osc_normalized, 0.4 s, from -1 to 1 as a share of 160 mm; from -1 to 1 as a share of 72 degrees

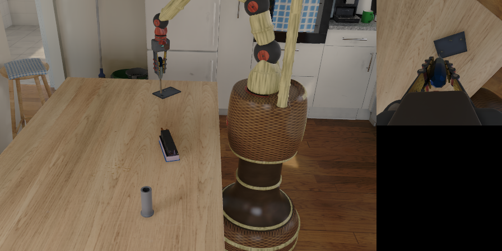R 577 -257 168, 3 -3 -100, -84 -54 -1, 29. Base. Camera 329 1735 944, 4 -87 -49, -100 -5 1

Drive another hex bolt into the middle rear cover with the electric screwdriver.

[0.000, 0.013, -0.005, 0.000, -0.006, 0.016, 0.78, 0.000, 0.000, 0.000]
